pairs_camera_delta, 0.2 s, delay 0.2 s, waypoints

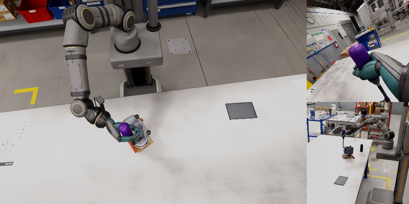R -57 102 607, 96 -4 27, 15 90 -41, 0, tips 13 38 103, 18 50 104, 4 43 103. Base. Camera 870, -4 -46 -89

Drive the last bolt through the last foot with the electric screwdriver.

position x=+1 y=+0 z=-1 rotation rx=+0.3 ry=+0.0 rz=+0.1 grip=+1 thumb thumb_x=+0 thumb_y=+7 thumb_z=-3 index index_x=+0 index_y=-2 index_z=+0 middle middle_x=+0 middle_y=+0 middle_z=-1 | base forward=+0 left=+0 turn_left=+0.0
